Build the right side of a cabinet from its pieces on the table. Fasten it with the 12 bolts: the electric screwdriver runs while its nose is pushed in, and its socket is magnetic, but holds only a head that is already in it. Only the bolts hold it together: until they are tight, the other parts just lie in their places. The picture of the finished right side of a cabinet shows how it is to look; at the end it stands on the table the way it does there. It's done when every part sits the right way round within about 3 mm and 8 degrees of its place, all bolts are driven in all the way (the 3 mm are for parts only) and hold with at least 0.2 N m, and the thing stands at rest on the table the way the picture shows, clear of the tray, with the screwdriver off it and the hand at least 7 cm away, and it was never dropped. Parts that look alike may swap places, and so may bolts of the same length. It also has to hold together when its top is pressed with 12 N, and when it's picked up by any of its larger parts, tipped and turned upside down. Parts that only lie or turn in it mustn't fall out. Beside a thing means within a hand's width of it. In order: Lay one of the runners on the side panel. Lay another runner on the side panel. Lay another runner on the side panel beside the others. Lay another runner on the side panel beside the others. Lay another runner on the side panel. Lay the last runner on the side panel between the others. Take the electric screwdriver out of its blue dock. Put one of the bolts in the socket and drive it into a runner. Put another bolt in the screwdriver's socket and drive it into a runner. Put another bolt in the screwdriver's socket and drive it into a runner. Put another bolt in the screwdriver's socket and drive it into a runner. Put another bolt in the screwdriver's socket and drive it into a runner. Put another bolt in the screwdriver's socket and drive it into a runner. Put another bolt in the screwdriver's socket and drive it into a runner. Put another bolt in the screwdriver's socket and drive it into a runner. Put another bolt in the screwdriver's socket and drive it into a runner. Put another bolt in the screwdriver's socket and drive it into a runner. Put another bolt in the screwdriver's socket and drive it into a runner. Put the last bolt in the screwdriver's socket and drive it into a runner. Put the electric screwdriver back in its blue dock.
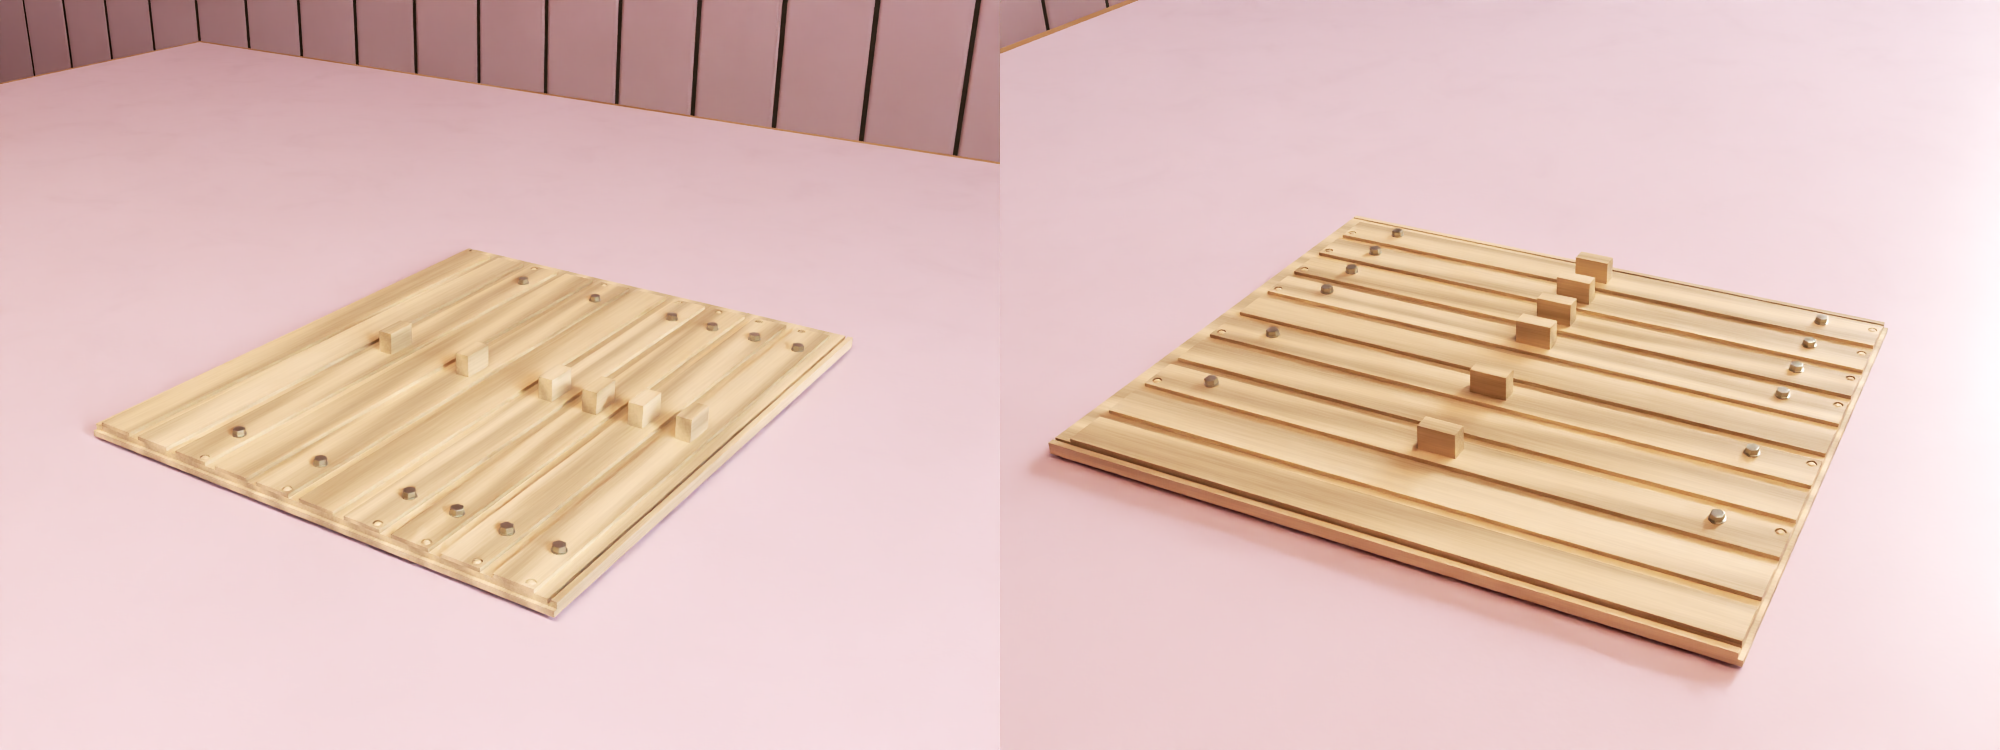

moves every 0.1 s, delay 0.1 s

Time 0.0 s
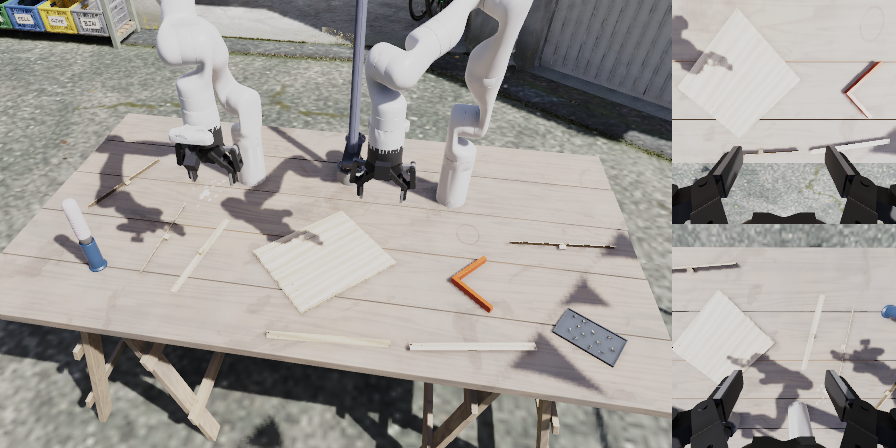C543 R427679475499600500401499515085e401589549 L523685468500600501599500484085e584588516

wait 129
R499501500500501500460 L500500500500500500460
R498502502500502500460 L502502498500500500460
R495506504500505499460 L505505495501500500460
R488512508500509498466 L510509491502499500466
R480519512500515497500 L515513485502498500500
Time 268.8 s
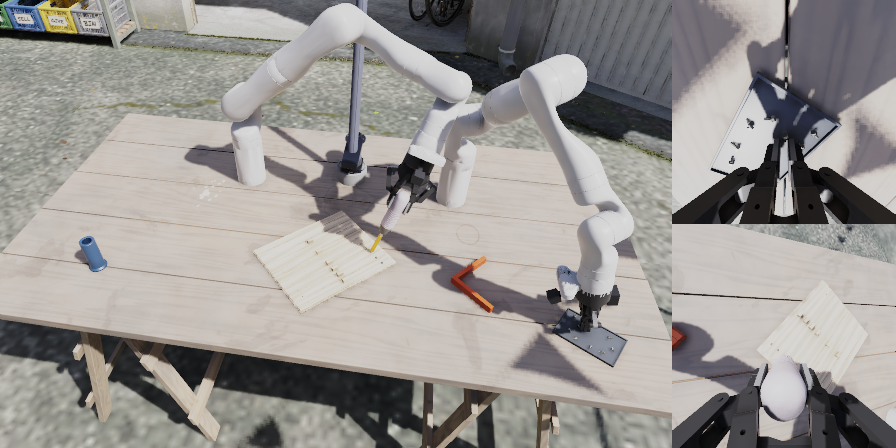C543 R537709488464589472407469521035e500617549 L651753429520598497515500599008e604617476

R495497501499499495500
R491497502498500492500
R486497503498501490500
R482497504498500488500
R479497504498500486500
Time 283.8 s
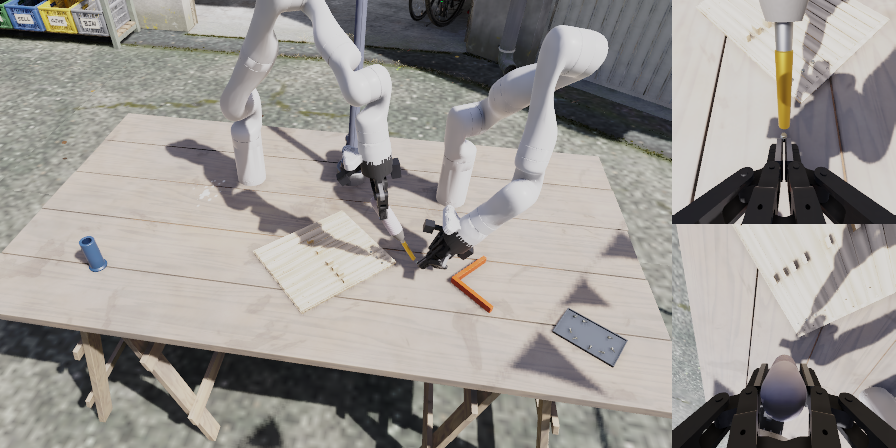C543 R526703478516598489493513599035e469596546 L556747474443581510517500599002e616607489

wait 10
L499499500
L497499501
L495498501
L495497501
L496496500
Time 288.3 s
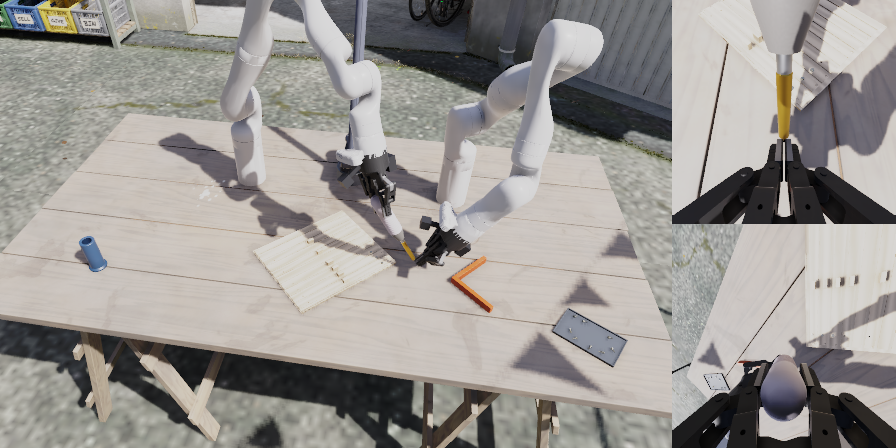C543 R526703478524592469443539573035e460590554 L554744474443582510516500599002e613605491

R500499500483470502500e476493497
R501498500483470503500e473495490
R501498500483470503500e471497484
R501499500486476501500
R501499501494490500500
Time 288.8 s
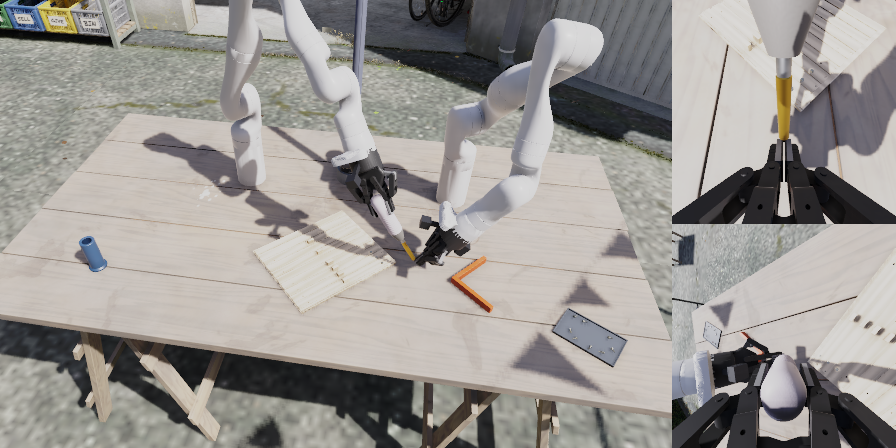C543 R526703478540582459415550518035e447587549 L553744474443581510517500599002e613605491

R501499500501501500500
R501499500
hold
R500500501500501499500
hold
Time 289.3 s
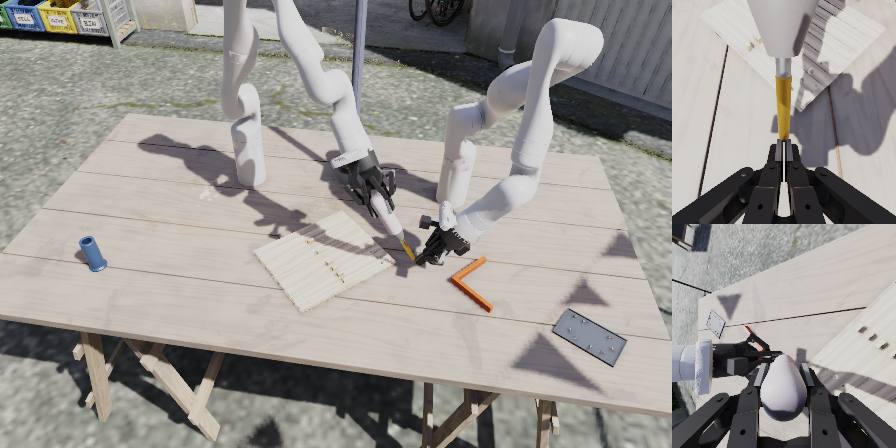C543 R526703478541581459415551515035e447587550 L554744474443581510517500599002e613605491

hold
hold
hold
hold
hold
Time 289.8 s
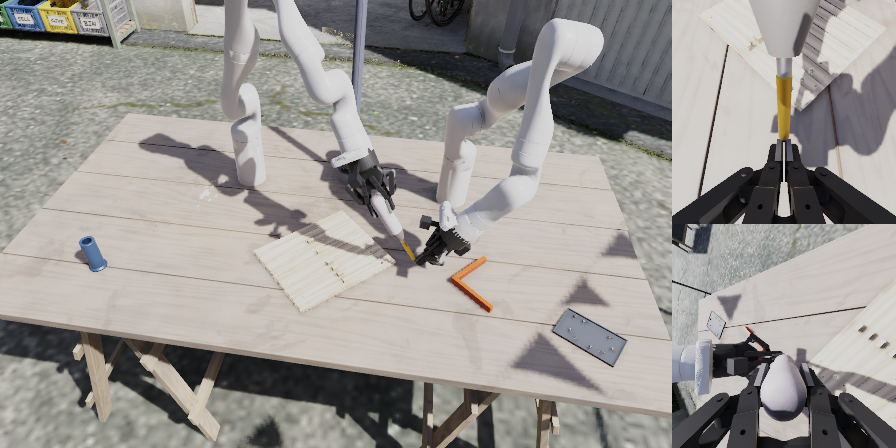C543 R526703478541581458415550516035e448587550 L553744474443581510517500599002e613605492

hold
hold
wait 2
L499498500
R501499500499497500500 L498497500
R501499500495491500500
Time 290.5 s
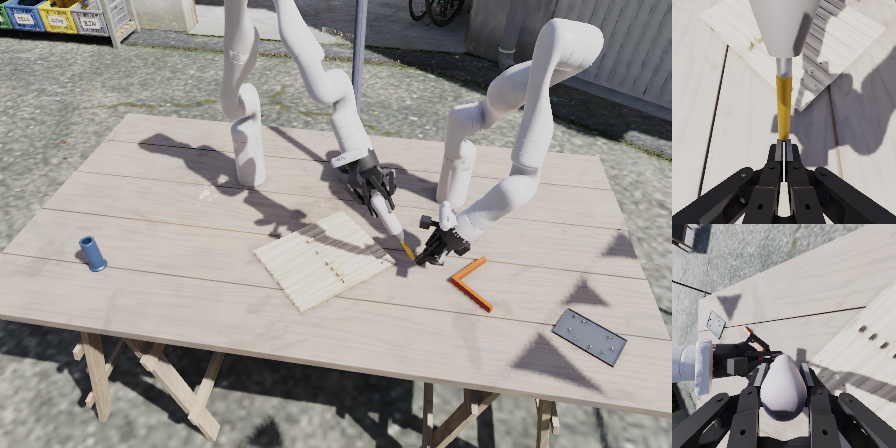C543 R526702478541581458415550514035e447587550 L553743474443582510516500599002e613604492

R501501500494488500500
R501501501496492500500
L498500501500500501514
L499500500500500501508
hold
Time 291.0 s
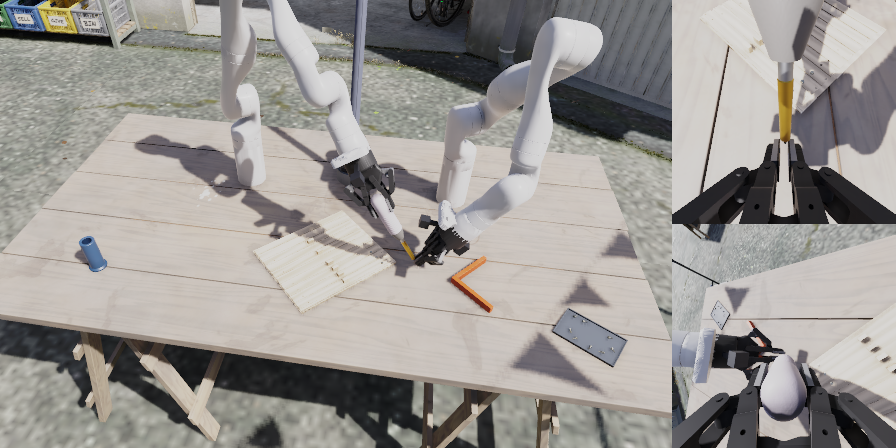C543 R527703478545580459413550502035e445587548 L553743474443581510517500599017e613605492

hold
L501500500
L503501500
L507501499
L512502498
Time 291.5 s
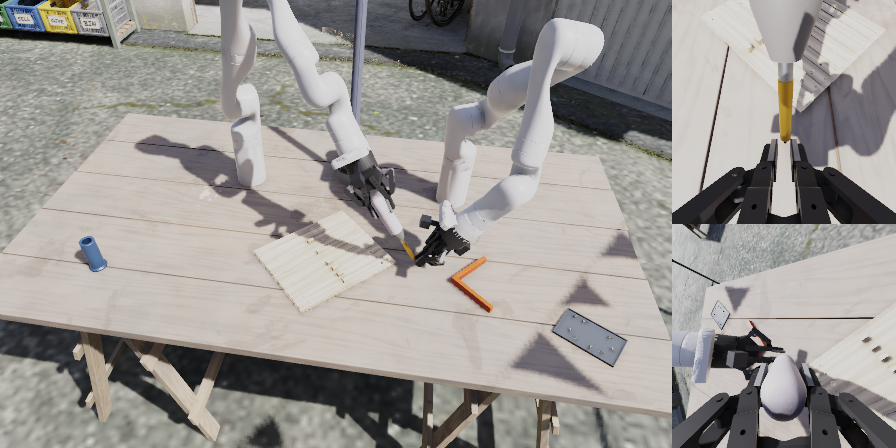C543 R527703478545579459413550502035e444587548 L554743474442581510516500599014e614605492

L514503497
L511503498
L507501499
L503500500
hold
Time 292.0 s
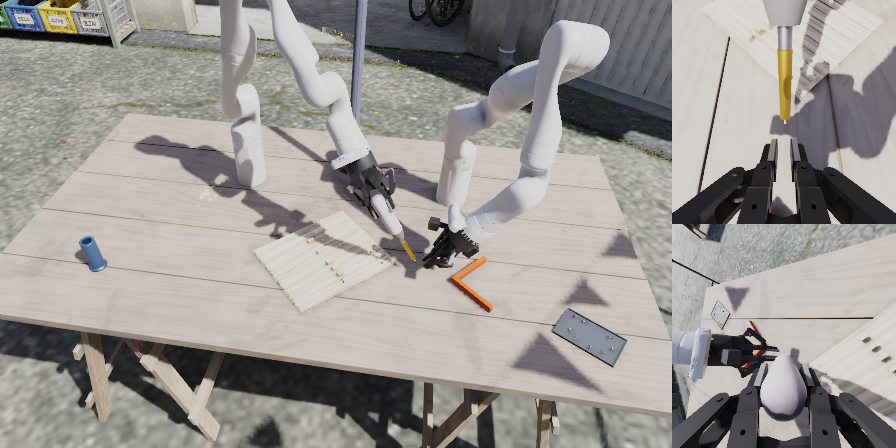C543 R527703478545579459413550502035e444587548 L559744473442581509516500599014e617606492

hold
hold
hold
hold
hold
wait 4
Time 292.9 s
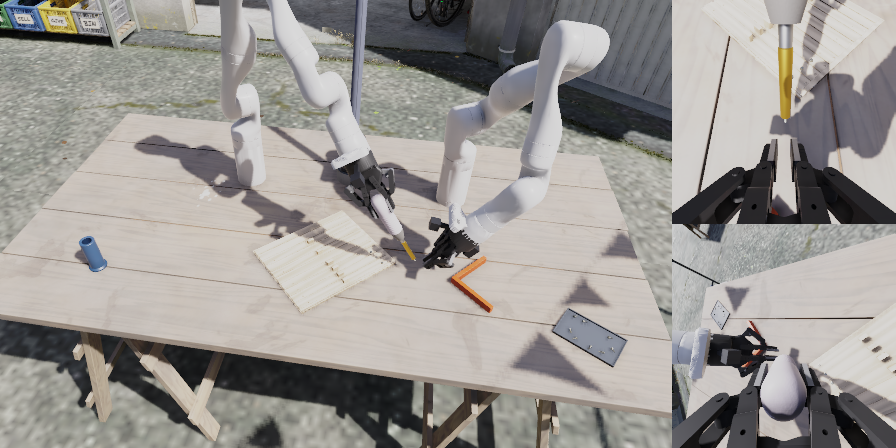C543 R527703478545579459413550502035e444587548 L559744473442581510516500599014e617606492

hold
hold
hold
hold
hold
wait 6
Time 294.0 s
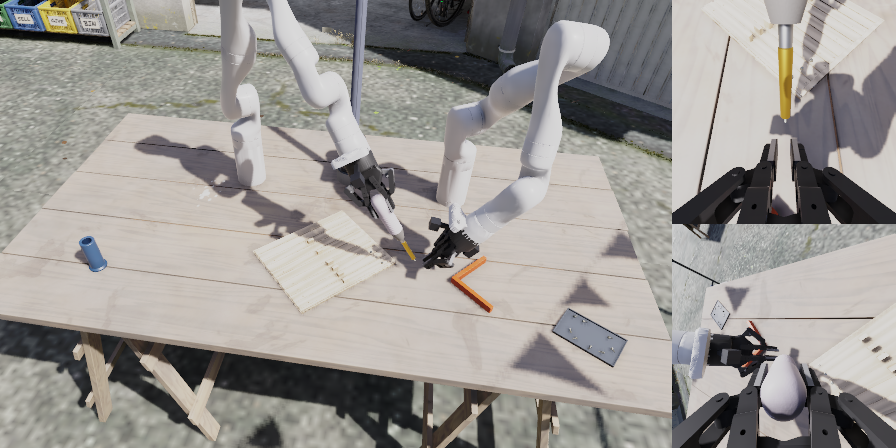C543 R527703478545579459413550502035e444587548 L559744473442581510516500599014e617606492

hold
hold
hold
hold
hold
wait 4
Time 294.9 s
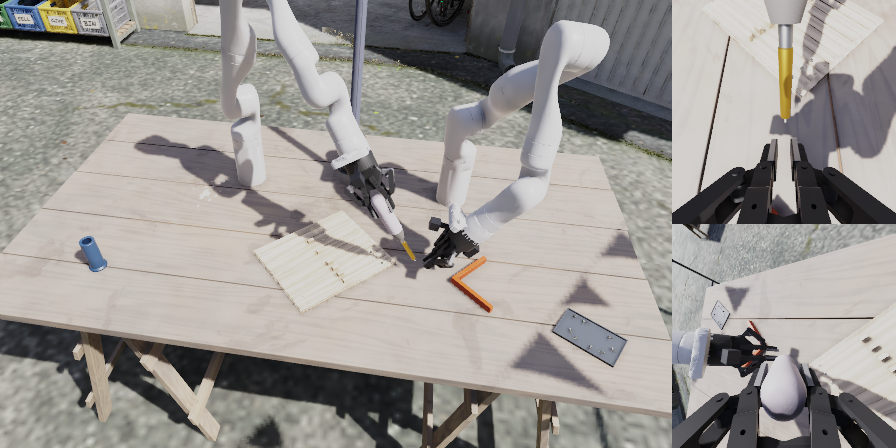C543 R527703478545579459413550502035e444587548 L559744473442581510516500599014e617606492

hold
L500500500500500500495
L502499499500500499500
R499498500500500500500 L506497498
R500497502500501503500 L514494493500500497500
R500495504501502506500 L522492490499500494500
R503495507502502510500 L528492486499500493500
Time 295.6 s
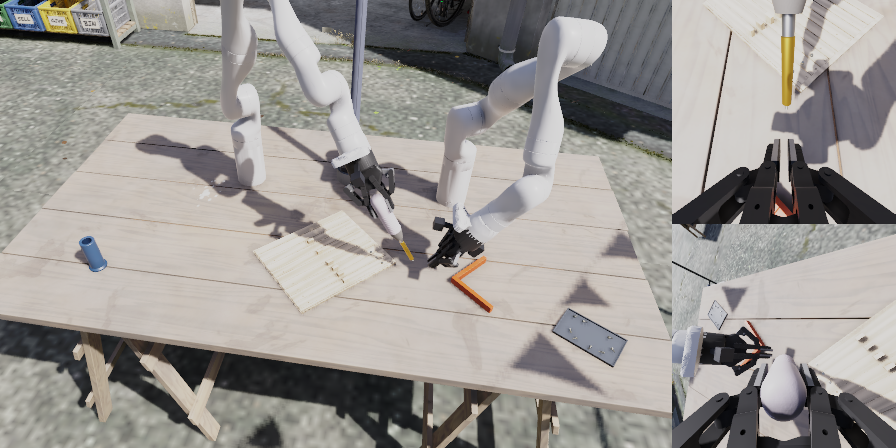C543 R527702479541582459411546503035e446587550 L565742471446584509516500599008e614603495

R503496508503503514500 L532493485499500492500
R506498511503503515500e531505510 L533495483499499492500e488493505
R506498510503504516500e536507511 L530497485500500492500
R507498510503504516500e537510509 L528499487500500492500
R507499510503503516500e539513506 L528499487499500493500
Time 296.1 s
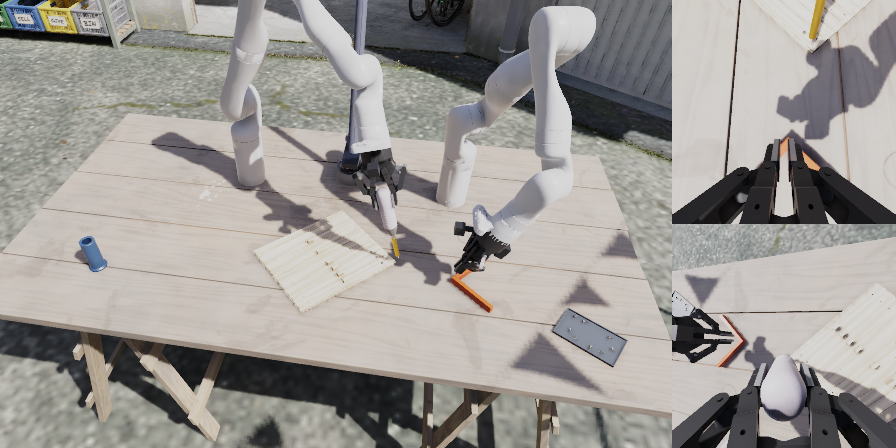C543 R529701483514592463403519511035e461590554 L581740463458590508515499599008e609599498

R507500511502503516500e541516507 L529500487499500493500
R506500510502504517500e545520507 L531500487500499492500
R507501512503504518500e549524507 L530500486500499492500
R507502512503504518500e551529508 L535501484499500491500
R507504512502503518500e550533508 L541501481499500489500
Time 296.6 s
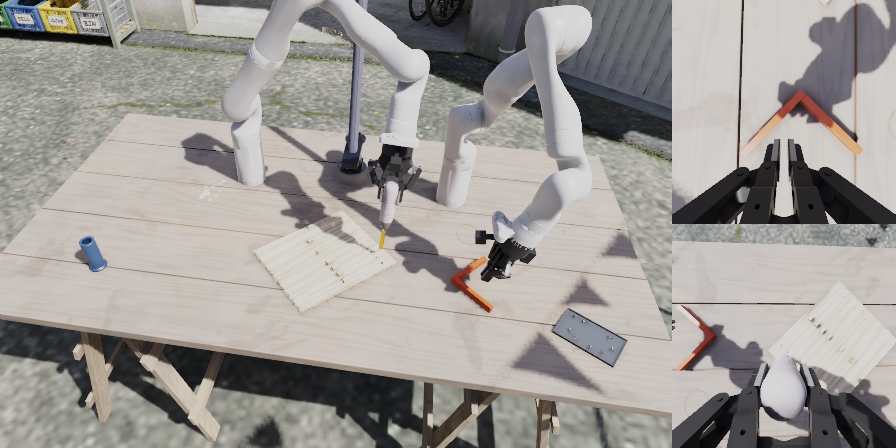C543 R532701489483593468402488518035e484601557 L597740456471595506514498599008e608600497

R507505510502503516500 L547502479499499488500
R505507507501502512500 L550503478499499488500
R502506504501502507500 L552505478498500487500
R501505502 L552504476498500487500
R501502500500500501500 L551504476498499487500
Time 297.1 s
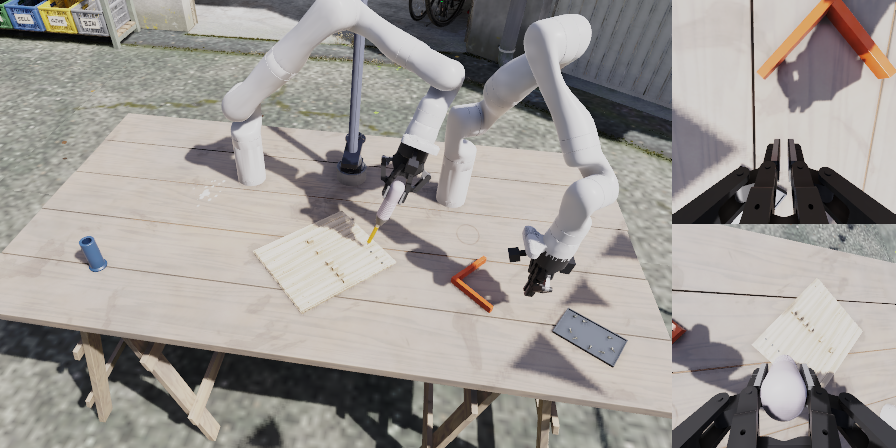C543 R535704492465589472407470521035e498612557 L623741444492600503513498599008e607604491

L552504476498499487500
L551504476498499487500e494515481
L552504476498499486500
L550504475498500486500
R500498500500500501500 L550507476498500487500
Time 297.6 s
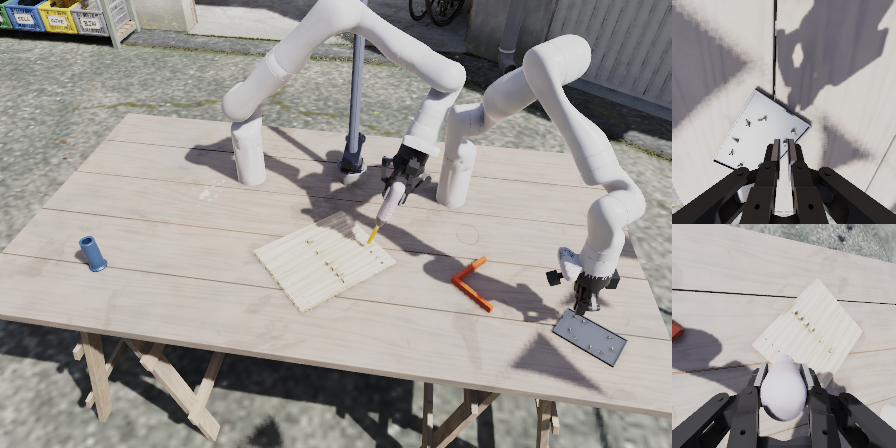C543 R535705492465589471407470521035e498612557 L651743431515599500511498599008e606612481

L548508477498499488500
L542508481498499489500
L534507484498500491500
L524508489499500494500
L515507493499500496500
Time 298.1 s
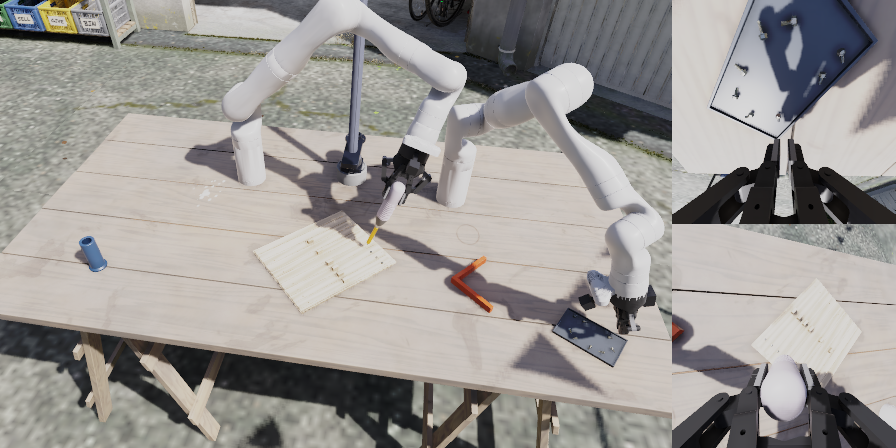C543 R535704492464589471407469521035e499613557 L671747422531595498510499599008e608622473

L506505496
L501502498
L499501500500500499500
hold
hold
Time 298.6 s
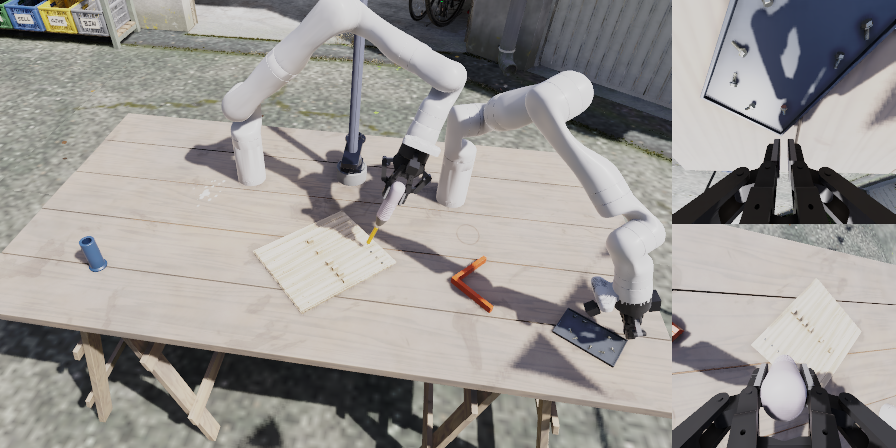C543 R535704492464589471407469521035e499613557 L672749421533594497510499599008e608624471

hold
L500500500
hold
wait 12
R500501501 L499500500
R499504503 L497501500500499500500
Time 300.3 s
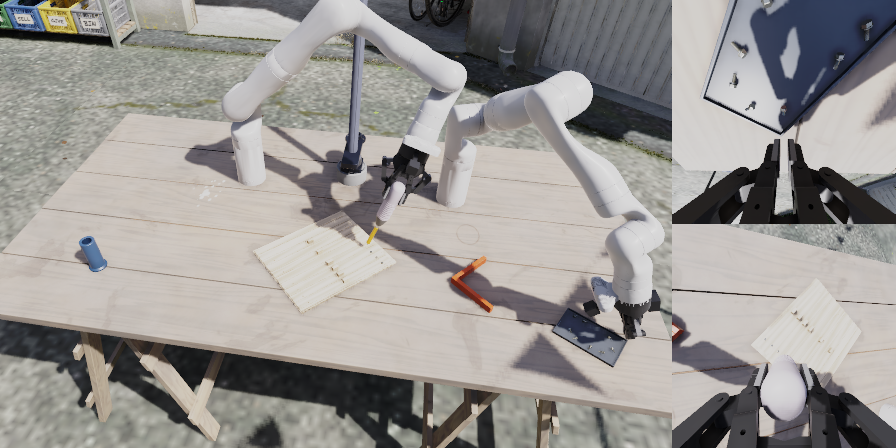C543 R535704492464589471407469521035e499613557 L672749421533594497510499599008e607624471

R498506505 L492502500
R499505505 L486503501500498500500
R500503503 L485504502
R499502501 L489504501500499500500e489502497
R499502500 L494506501500499500500
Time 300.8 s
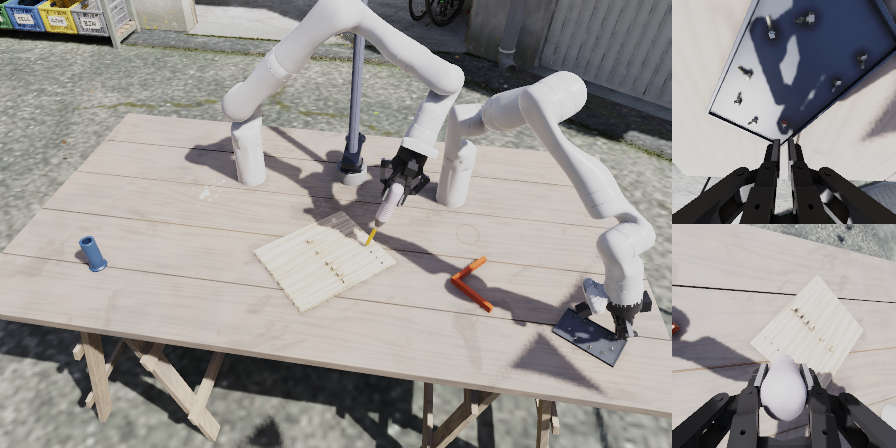C543 R534707494464589471407469521035e499613558 L667750421533594498508500600008e603624471

R500501499 L497507500
R500501499 L500505500
R500501499 L500502500
R500501500 L500502500
R501500501500500499500
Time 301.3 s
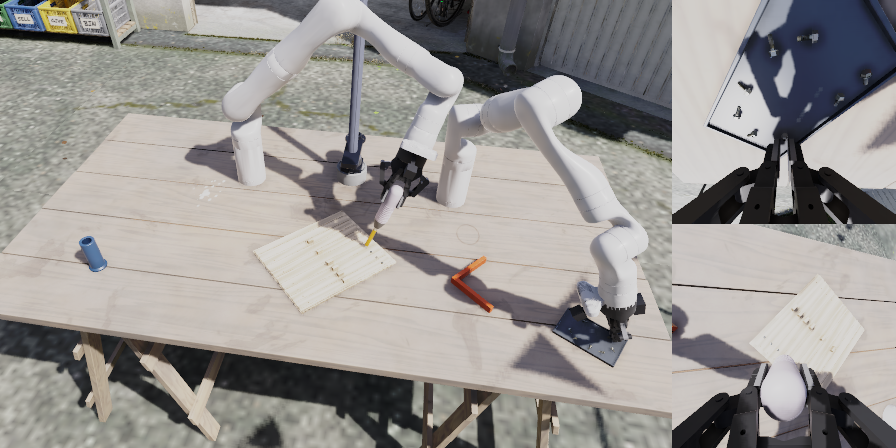C543 R534708494464589471407469521035e499613557 L666752422533594498507500600008e602625469

R499498501499500498500
R494498501499500495500
R489497502499500492500
R484496502498500489500e468471512
R481496503498500487500
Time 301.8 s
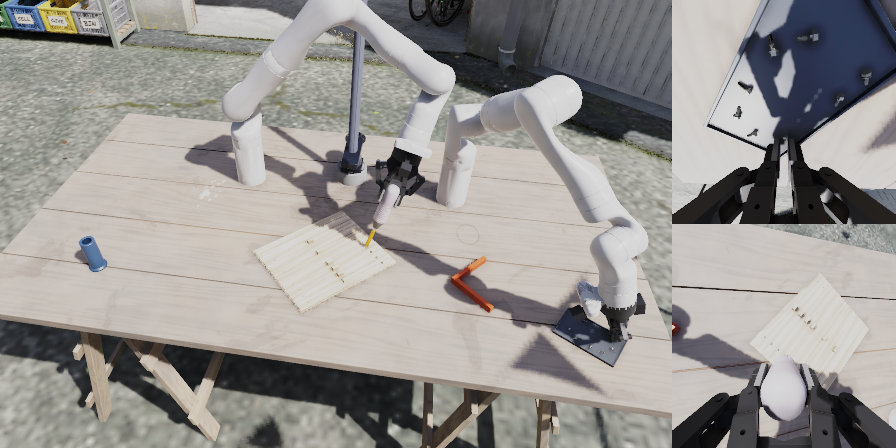C543 R530708494471591470405477521035e490605560 L666752422533594498507500600008e602625469

R479496504498500487500
R481497503498500488500
R484499503498500490500
R488500502499501493500
R493501501499501496500
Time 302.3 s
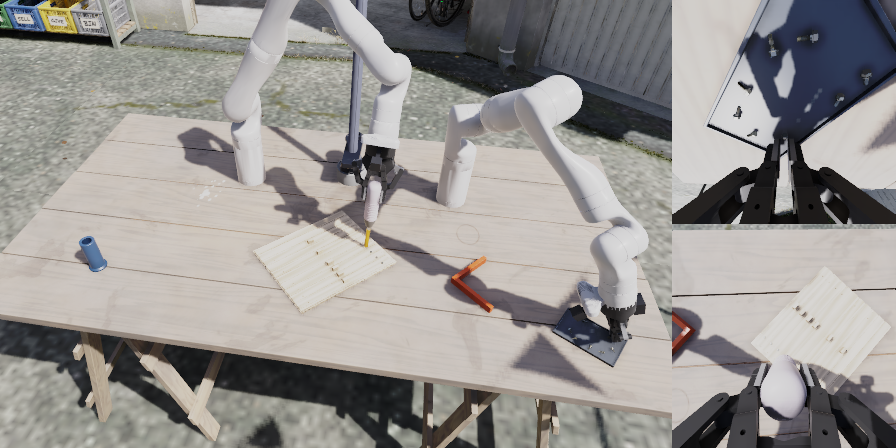C543 R520707496491594467402498521035e473592565 L666752422533594498507500600008e602625470

R497502501500500498500
hold
hold
hold
hold
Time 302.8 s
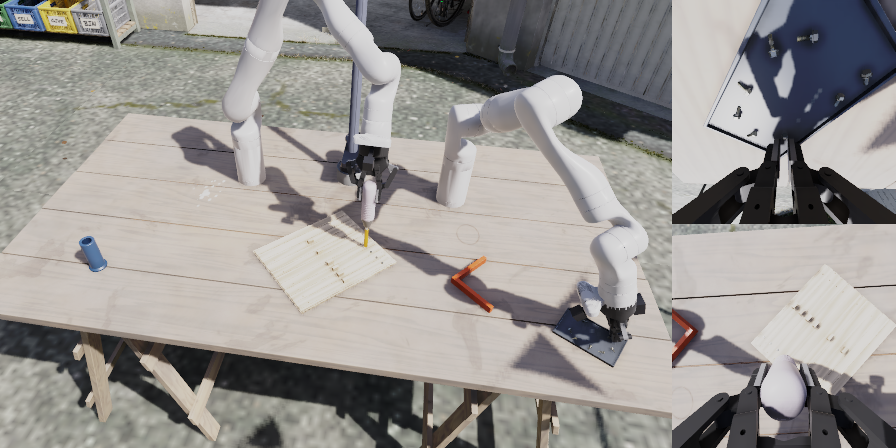C543 R519707496493594466402500521035e471592565 L666752422533594498507500600008e602625469

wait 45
R500502500 L500501500500500500495
R500504500
R500506500
R500506501
R500506501
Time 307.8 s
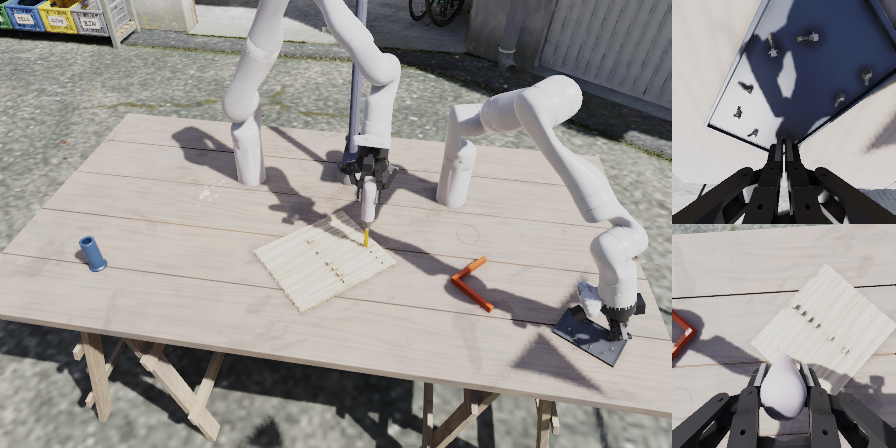C543 R519708496493594466402500522035e472592565 L666753421533594498507500600002e602625470

hold
R500505500
R500506500 L500499501
L501495501
L501490500
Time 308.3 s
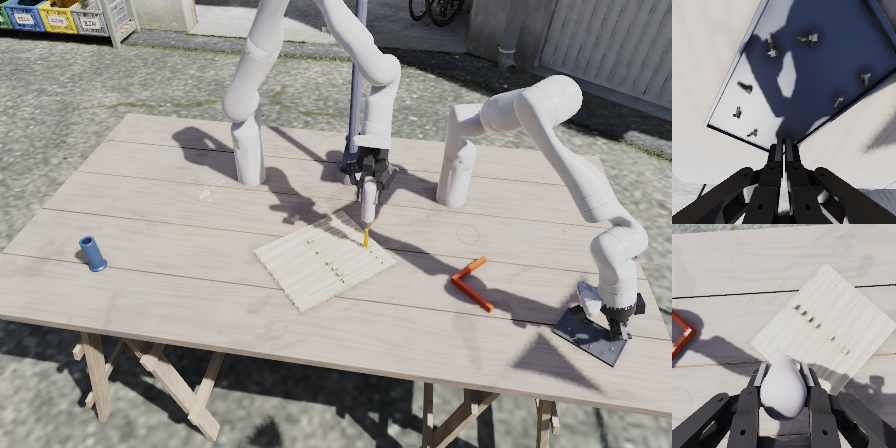C543 R519708496493594467402500521035e472592565 L666752422533594498507499600002e602625470

L501486499500500500500
R499506500 L500486500
L500488501
L500491500
R499506501 L500495500
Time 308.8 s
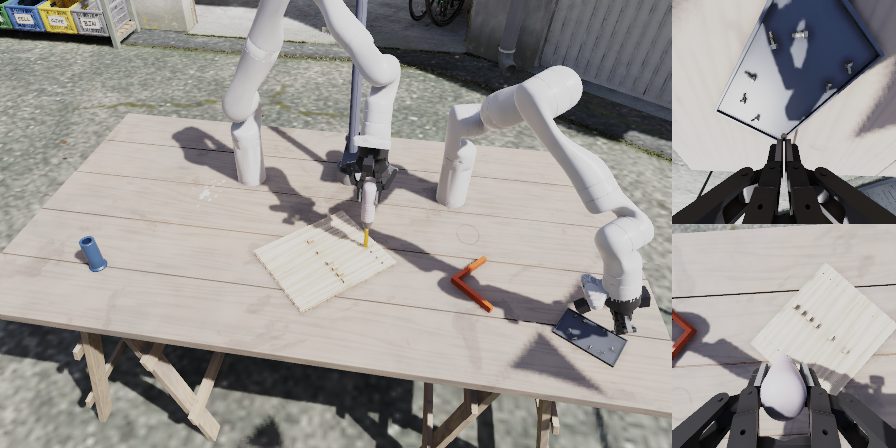C543 R519708496493594467402500521035e472592565 L666745422533594498507500600002e602621473

hold
hold
R500506500500500500500
hold
hold
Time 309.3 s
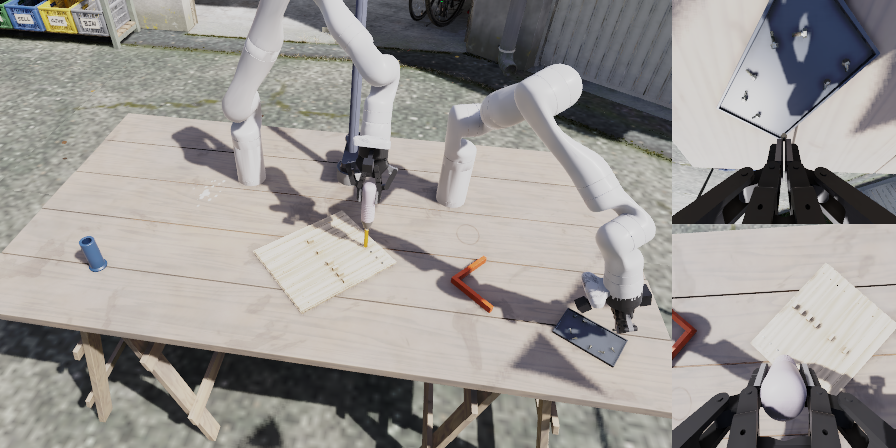C543 R519708496493594466402500521035e472592565 L666745422533594498507499600002e602621473

hold
hold
hold
hold
hold
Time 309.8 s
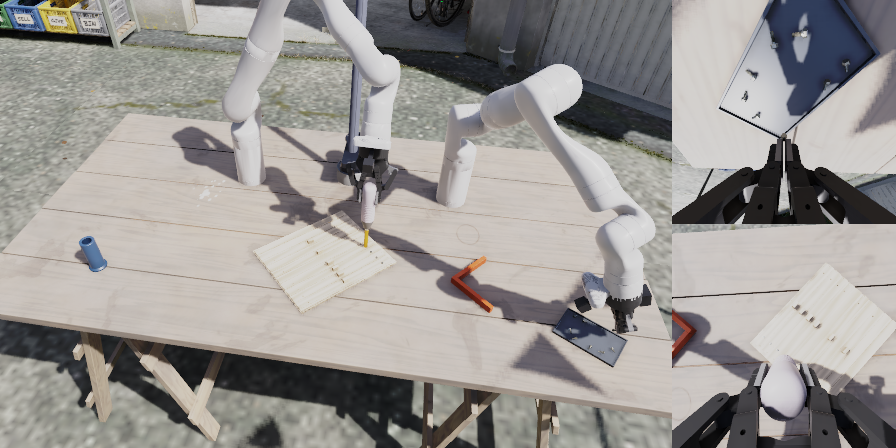C543 R519709496493594466402500521035e472592565 L666745422533594498507499600002e602621473

hold
hold
hold
hold
hold
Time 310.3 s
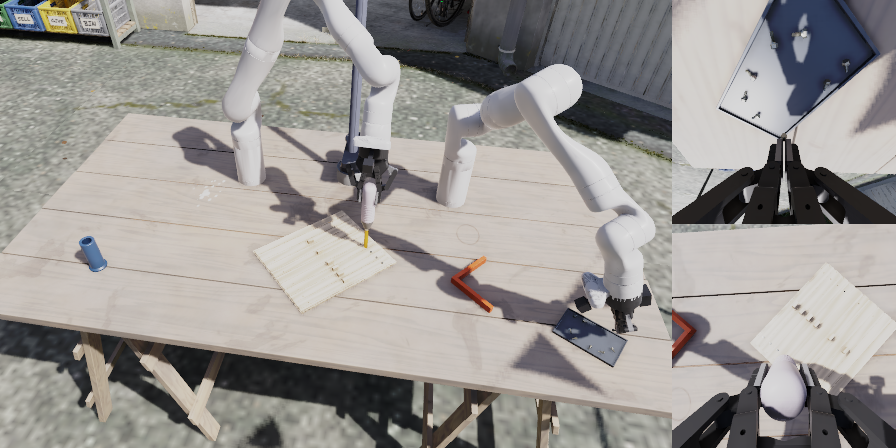C543 R519709496493594466402500521035e472592565 L666745422533594498507499600002e602621473

hold
hold
hold
hold
hold
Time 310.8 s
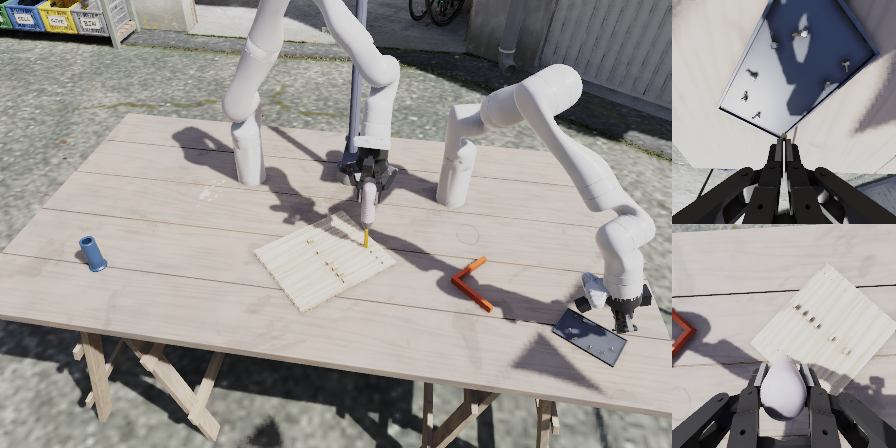C543 R519709496493594466402500521035e472592565 L666745422533594498507499600002e602621473

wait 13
R499501500 L498500501
R500498500 L495500502500500501500
R502497500500500501500 L487499505500500503500
R504499500500500503500 L479499509501501505500
R508499499501500504500 L469498515501501507500
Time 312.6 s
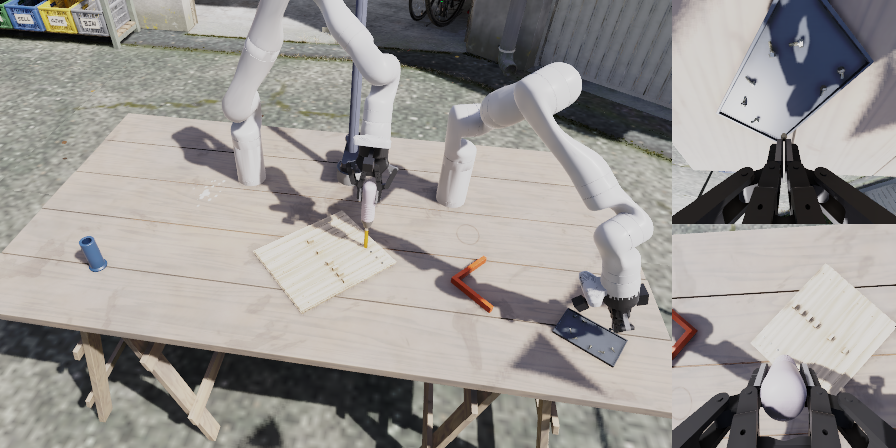C543 R520708496492594466402499521035e473593565 L662745423531595498507499600002e602618475

R510500498501500506500 L461497520501501508500
R512501498501500507500e525515497 L454495522501501510500e493480518
R513501498501500508500 L449494522502501511500
R514501497501500508500 L449494523502501511500
R515501497501500509500 L450495523502501511500
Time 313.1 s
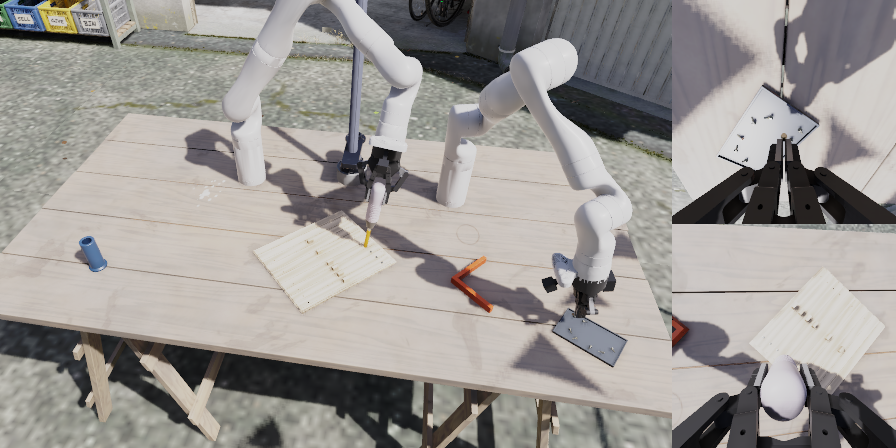C543 R526708495479593469403485521035e486601562 L640743434515599500509499600002e599608484

R514501497501500508500 L451496524502501511500
R514501497500500508500 L450496524502501512500
R513501496500500507500 L450497524502501512500
R512501497500499507500 L451498524502501512500
R509501498500499506500 L450499525501501511500e500490514
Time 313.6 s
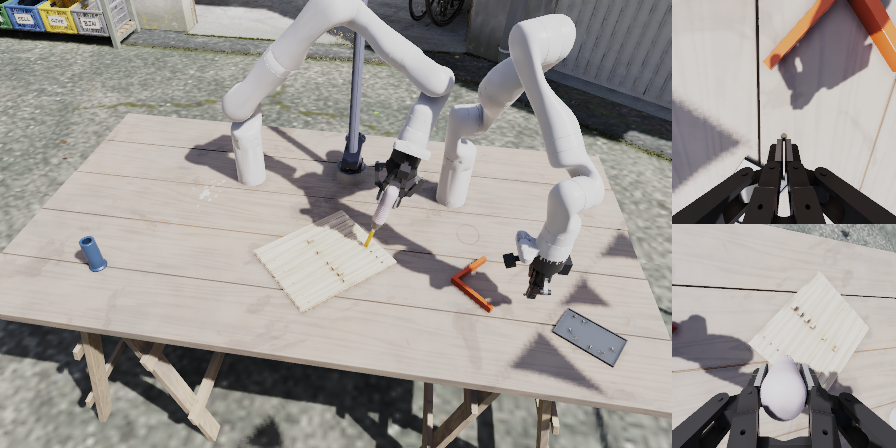C543 R533710494466589471407471521035e499613558 L613741447495600503512498599002e599601493

R507501499500500506500 L450499526501501511500
R505499499500500505500 L448499525501501512500
R504499499500500504500 L450499523501501512500
R503496499 L450500523501501512500
R503495500501500502500 L451501523501501512500e503498503
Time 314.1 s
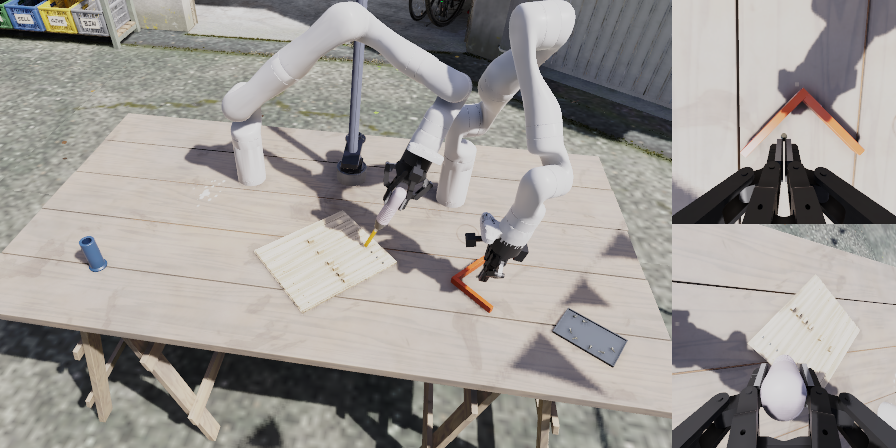C543 R536710493458586472409463521035e505619556 L587740460475597505514498599002e600597499

R502493500 L452503523501501511500
R500495500 L454507522501501511500
R500494499499501499500 L459510519501501509500
R499490498498503497500 L466511515501500508500
R498488497498507494500 L474510511500500506500
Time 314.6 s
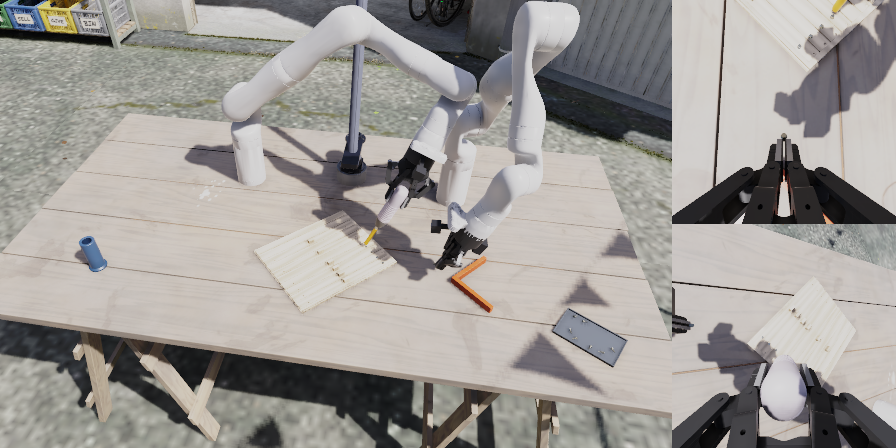C543 R536707493458586472410463522035e504618556 L563743471459591507516499599002e603599496

R497489495497512490500 L483507507500500504500
R495492492496517486500 L491504503
R494494491495521483500e479479502 L496501502
R493496489496525481500 L499500501500500501500
R493498488497527480500
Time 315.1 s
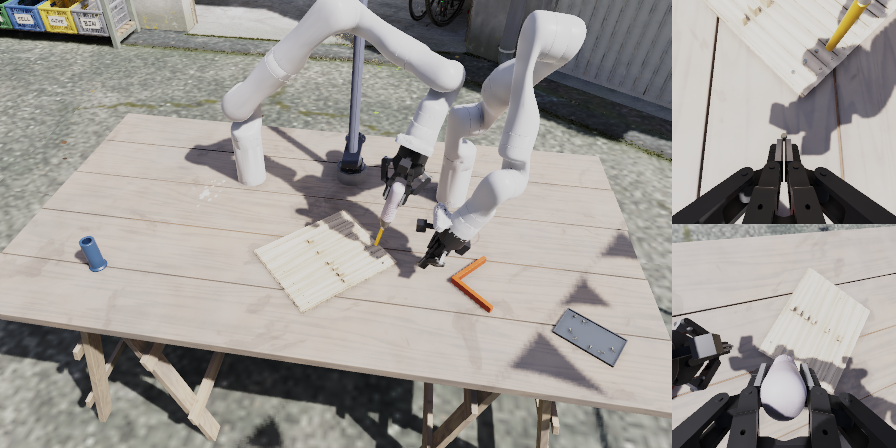C543 R534703489472593476414487549035e494609556 L556746474455589508516500599002e605601493

R492498488498528480500
R492498489500528480500
R492498488501528480500e477484497
R492498487502528481500
R492498488504527482500
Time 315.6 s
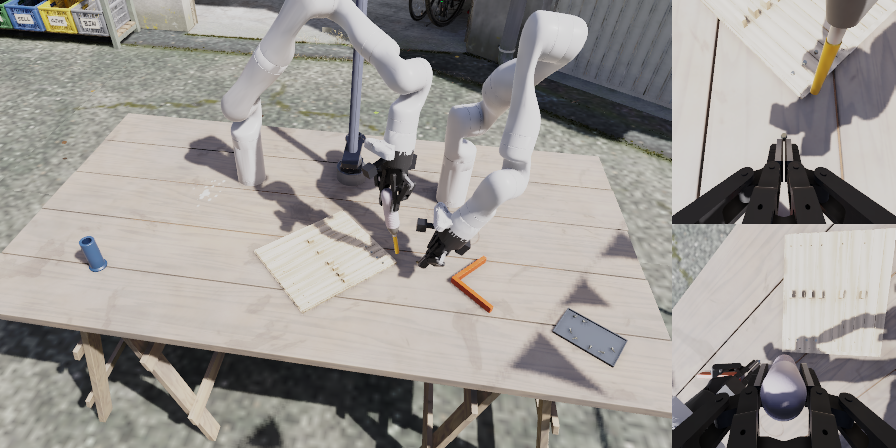C543 R529704483497598483451513586035e482600554 L556746474454589508516500599002e605601493

R493497490504525484500
R494498492504521487500
R496498494504516490500
R497498496503510494500
R498498498502505496500
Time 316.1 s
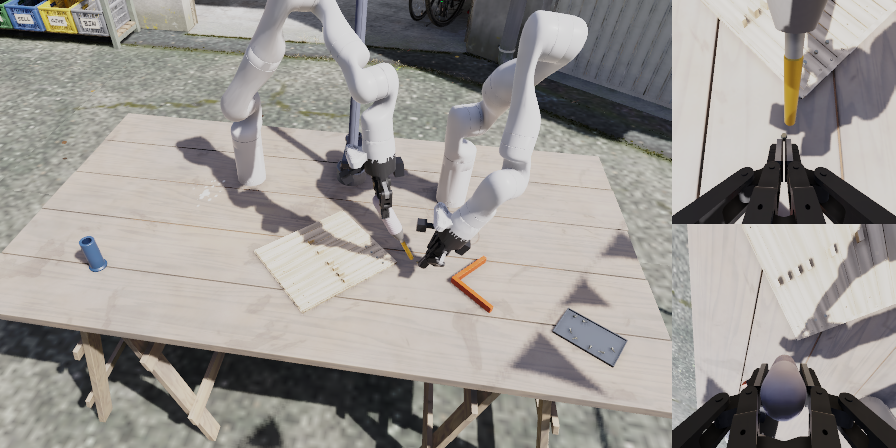C543 R526703478515598488491514599035e475597550 L556746474454589508516500599002e605601493

hold
hold
hold
hold
hold
hold
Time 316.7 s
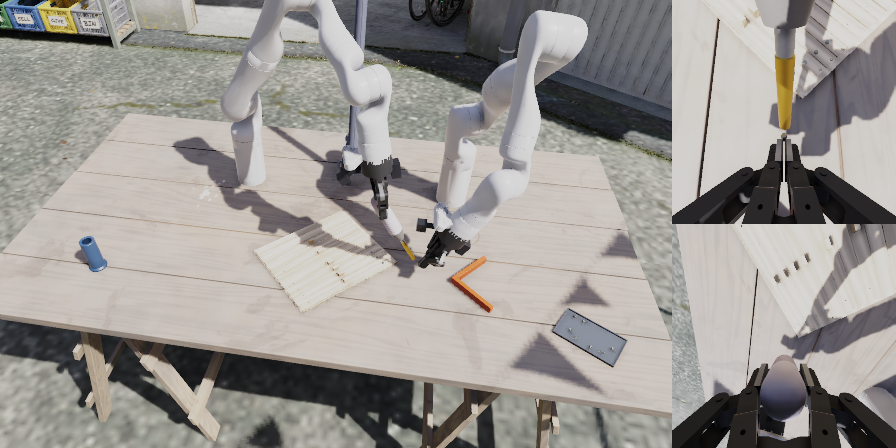C543 R526703478516598489493513599035e474597550 L556746474454589508516500599002e605601493

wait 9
L498499500
L496499501
L494498502
L495497502
L497497501
L499497500
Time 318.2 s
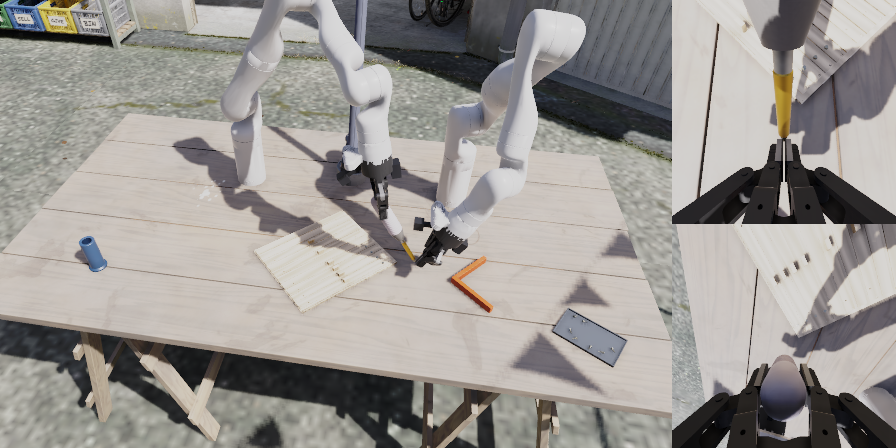C543 R526703478516598489493513599035e474597550 L554745474454589508516500599002e604601494

L500497500
L500497499
L500498500
L500497500
L499497500
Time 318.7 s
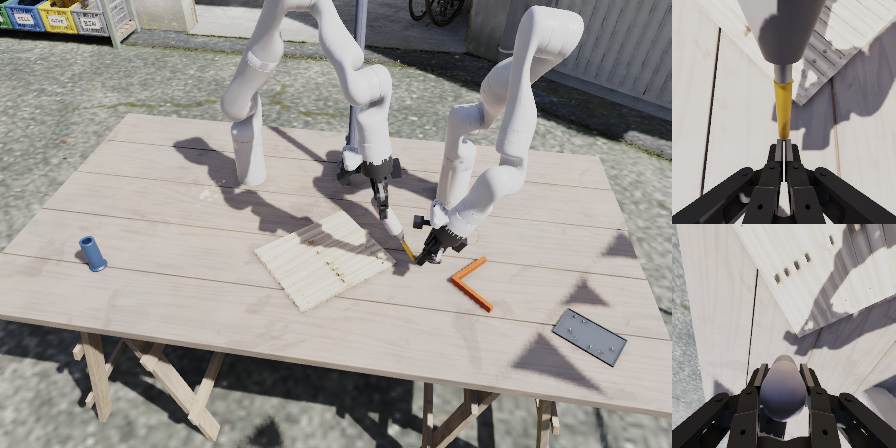C543 R526703478517598488493513599035e474597550 L554744474454589508516500599002e603600496

hold
L498498500
L499498500
hold
hold
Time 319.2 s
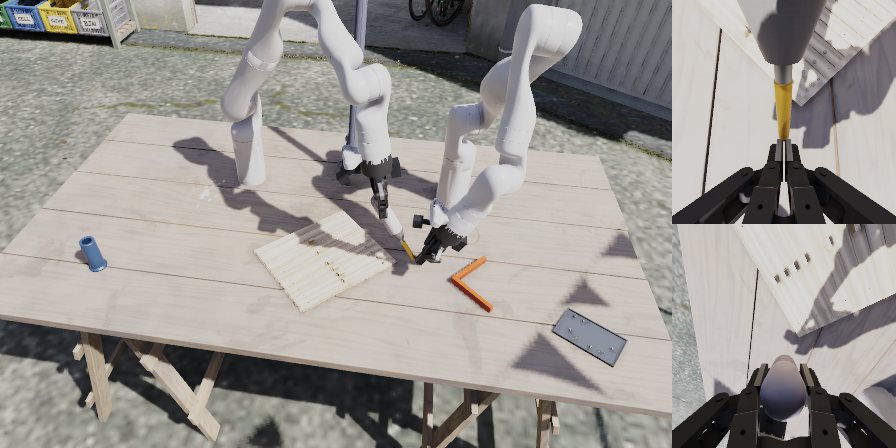C543 R525703478517598488493513599035e474597550 L554743474455589508516500599002e603599496

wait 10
R501501500499500500500
R501501500497496500500 L499499500
R501501500494490501500
R501500500490482501500
R501500500486476502500e490491514 L499499501
